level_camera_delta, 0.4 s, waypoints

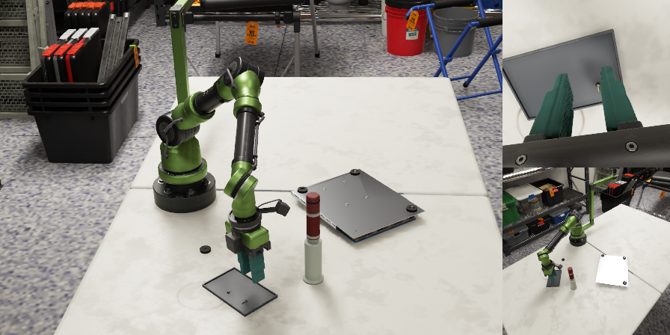R -37 954 1311, 6 100 3, 60 -1 -80, 30. Camera 1019, -2 47 88, 100 4 0

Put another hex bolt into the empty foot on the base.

R492537481496502507500
